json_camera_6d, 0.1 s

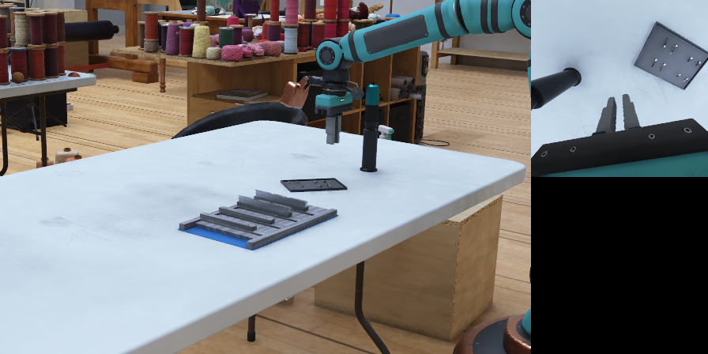R 179 -101 2313, -1 97 25, -61 19 -77, 13. Base. Camera 572, 2 -97 -25
{"arm": {"position": [0.179, -0.101, 2.313], "rotation": [0.793, 0.162, -0.588, -0.609, 0.187, -0.770], "gripper": 0.013}, "base": [0.000, 0.000, 0.000]}

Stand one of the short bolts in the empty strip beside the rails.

{"arm": {"position": [0.177, -0.106, 2.309], "rotation": [0.787, 0.186, -0.588, -0.616, 0.185, -0.765], "gripper": 0.013}, "base": [0.000, 0.000, 0.000]}
